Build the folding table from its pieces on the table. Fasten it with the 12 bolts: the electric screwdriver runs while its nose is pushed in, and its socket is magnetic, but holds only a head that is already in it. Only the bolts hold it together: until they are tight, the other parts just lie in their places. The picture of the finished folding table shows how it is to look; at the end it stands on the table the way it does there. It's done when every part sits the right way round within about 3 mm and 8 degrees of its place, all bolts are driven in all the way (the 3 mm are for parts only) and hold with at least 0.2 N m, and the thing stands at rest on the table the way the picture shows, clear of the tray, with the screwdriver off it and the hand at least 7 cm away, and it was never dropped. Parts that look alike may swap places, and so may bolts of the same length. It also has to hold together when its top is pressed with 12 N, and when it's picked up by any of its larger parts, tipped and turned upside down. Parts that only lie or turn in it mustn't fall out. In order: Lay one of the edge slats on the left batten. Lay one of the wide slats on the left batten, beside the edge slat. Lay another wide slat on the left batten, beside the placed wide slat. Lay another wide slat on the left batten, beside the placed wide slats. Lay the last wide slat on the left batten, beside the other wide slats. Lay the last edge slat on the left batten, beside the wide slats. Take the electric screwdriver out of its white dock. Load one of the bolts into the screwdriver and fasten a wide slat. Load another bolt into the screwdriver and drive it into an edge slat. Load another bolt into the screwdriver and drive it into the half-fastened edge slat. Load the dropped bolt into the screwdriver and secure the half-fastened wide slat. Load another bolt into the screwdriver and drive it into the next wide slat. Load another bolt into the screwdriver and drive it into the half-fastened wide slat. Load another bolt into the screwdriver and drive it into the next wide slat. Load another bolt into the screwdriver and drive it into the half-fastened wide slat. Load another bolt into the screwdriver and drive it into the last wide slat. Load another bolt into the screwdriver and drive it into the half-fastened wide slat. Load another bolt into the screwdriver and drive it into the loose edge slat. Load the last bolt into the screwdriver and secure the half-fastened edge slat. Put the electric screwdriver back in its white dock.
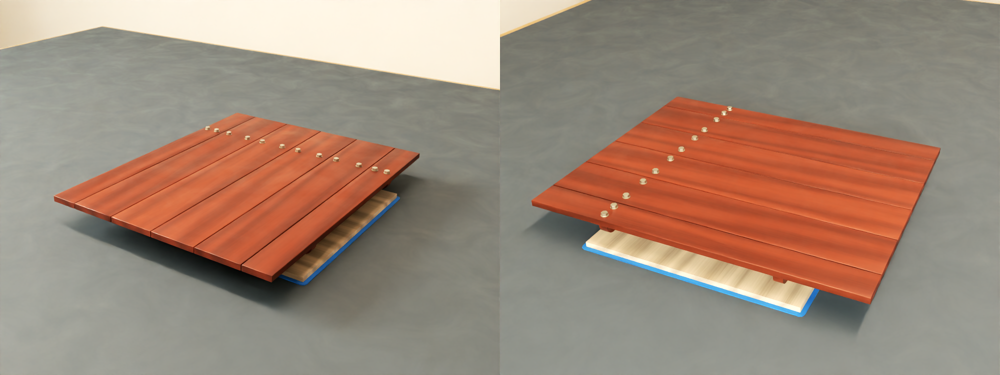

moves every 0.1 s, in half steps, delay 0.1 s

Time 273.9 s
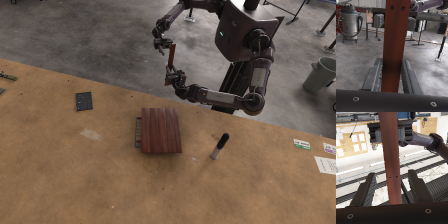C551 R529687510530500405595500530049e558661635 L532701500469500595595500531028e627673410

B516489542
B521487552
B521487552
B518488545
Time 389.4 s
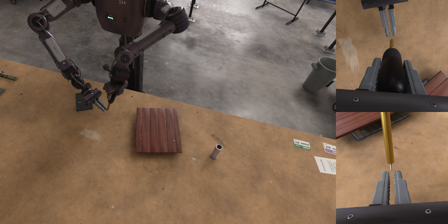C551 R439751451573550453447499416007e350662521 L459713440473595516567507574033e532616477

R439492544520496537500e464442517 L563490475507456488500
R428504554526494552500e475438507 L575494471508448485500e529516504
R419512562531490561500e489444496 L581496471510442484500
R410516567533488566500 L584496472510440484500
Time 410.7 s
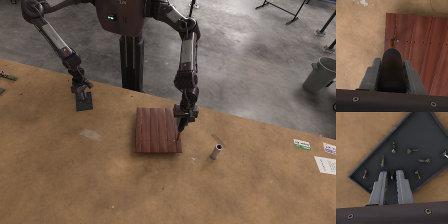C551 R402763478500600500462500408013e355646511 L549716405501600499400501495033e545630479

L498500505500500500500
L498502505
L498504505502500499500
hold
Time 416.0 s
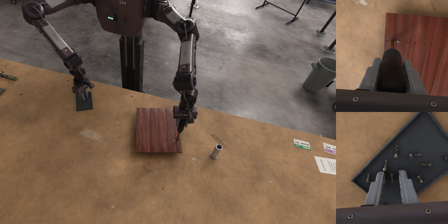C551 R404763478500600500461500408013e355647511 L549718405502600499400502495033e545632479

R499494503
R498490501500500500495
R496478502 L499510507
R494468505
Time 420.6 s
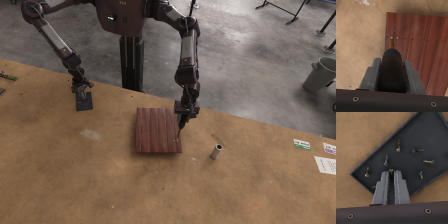C551 R402764479500600500466500406006e354647512 L549709405501600500400501495033e545627479

R500502500500500500503
R500502500500500500493
hold
R499502503
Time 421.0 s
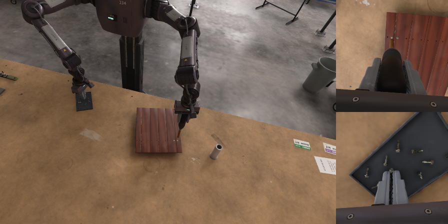C551 R402764479500600500466500406002e354647512 L549709405501600500400501495033e545628479

hold
hold
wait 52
L494496507
R499494503 L485496511500502500500
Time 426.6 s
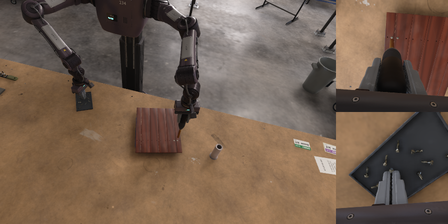C551 R402764479500600500466500406001e354647512 L548709405501600500400501495033e545627480

R504486500498502496500 L470496516501504502500
R517478490492504488500 L447496525503508505500e504490503
R535476479485504478500 L429496533503512507500
R553484466480508467500 L416494537503514507500
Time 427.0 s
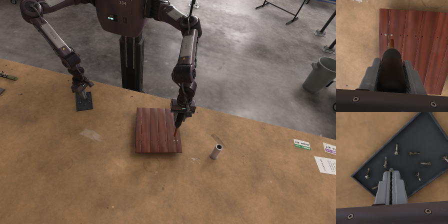C551 R405760477506600496465499406001e351646515 L540709408498600501400498500033e549625482

R569492454475510456500 L411494537504514509500e496490500
R583492441470512446500 L412494534504514509500
R589492436468512437500 L411496535504514509500e489492494
R588490437468512437500 L408496539504514509500
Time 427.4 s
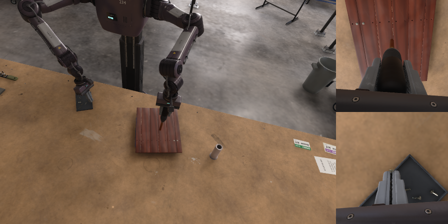C551 R424758464544586473455496411001e346654522 L518709416492600505401491512033e549623482

R581488438470512441500 L406494540502516510500
R575486443473510447500 L406492540502516510500
R564486452478506453500 L410492538502514510500e477500489
R543490469484504466500 L410496538502514510500
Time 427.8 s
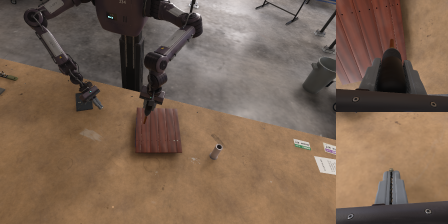C551 R439756452568559457448498415001e350669524 L500708423486599508404485522033e547623481

R522494485491504480500 L410498540502514510500
R509496496496502491500 L405496542502514510500
R503498501 L404494545502514510500e468502484
L408496539501514511500
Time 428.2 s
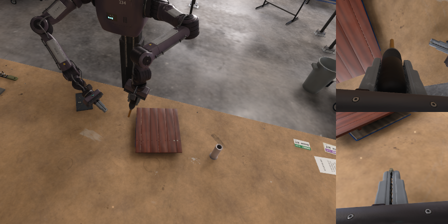C551 R443755448574547452446500416001e352673525 L477708433479597512409476533033e542624478

L415500535501514511500
L423506534502512510500
L436508528502510508500e466508485
L453514522501506506500
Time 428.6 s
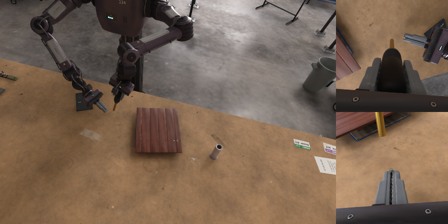C551 R443755448574547452446500416001e352673525 L461710439474595515413470540033e535626475

L470516516500504504500
L485514511
L495506504
hold
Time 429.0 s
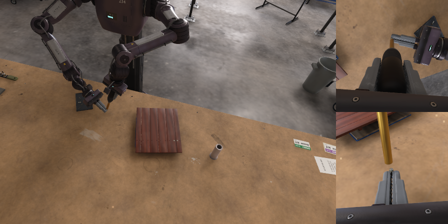C551 R443755449575547452446500416001e353673525 L455714442472595516415468543033e533629474

L501498502
R499496503
hold
hold
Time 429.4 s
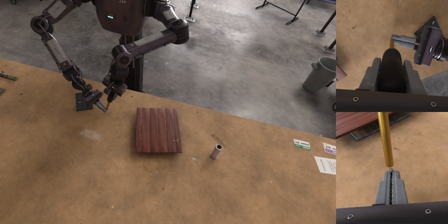C551 R443755449575547452446500416001e352673525 L455714442472595516415468543033e533629474

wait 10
L499498503
L499502503
L497504504
L497502504
L497502504
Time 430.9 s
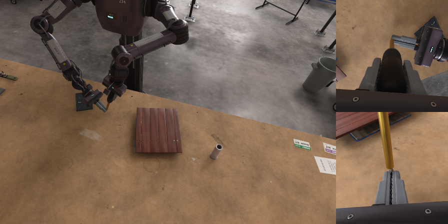C551 R443755449575547452446500416001e352673525 L454715442472595516415468543033e533629474

L497504504
L500502504
hold
R503496501 L502500504496510502500
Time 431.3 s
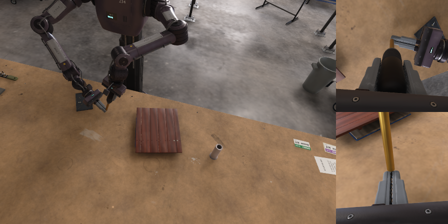C551 R443755449574547452446500416001e352673525 L454716442472595516415468543033e533630474

L502500504493522503500
L501500502491528504500
L499500498492530506500
L497498499492530506500
